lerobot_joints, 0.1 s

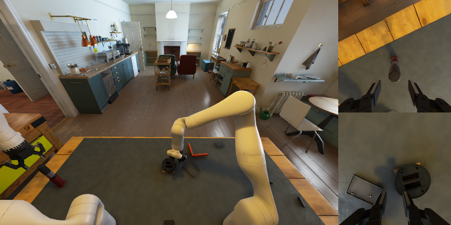R joints 11 39 -44 105 35 50 87, 387 -50 109, 0 0 -100, 35 93 0, 34. L joints -104 52 -93 85 52 95 132, 271 731 276, 0 0 -100, 91 -42 0, 57. Camera -72 0 843, 82 0 -58, 0 -100 0
{"right_j1.pos": 11.4, "right_j2.pos": 39.2, "right_j3.pos": -44.2, "right_j4.pos": 105.0, "right_j5.pos": 34.8, "right_j6.pos": 50.2, "right_j7.pos": 86.9, "right_grip.pos": 40, "left_j1.pos": -104.0, "left_j2.pos": 52.2, "left_j3.pos": -92.7, "left_j4.pos": 84.5, "left_j5.pos": 52.4, "left_j6.pos": 95.4, "left_j7.pos": 131.5, "left_grip.pos": 66}

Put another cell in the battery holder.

{"right_j1.pos": 6.1, "right_j2.pos": 34.6, "right_j3.pos": -41.3, "right_j4.pos": 112.2, "right_j5.pos": 31.2, "right_j6.pos": 45.1, "right_j7.pos": 78.4, "right_grip.pos": 40, "left_j1.pos": -103.9, "left_j2.pos": 52.1, "left_j3.pos": -92.7, "left_j4.pos": 84.5, "left_j5.pos": 52.5, "left_j6.pos": 95.4, "left_j7.pos": 131.5, "left_grip.pos": 66}
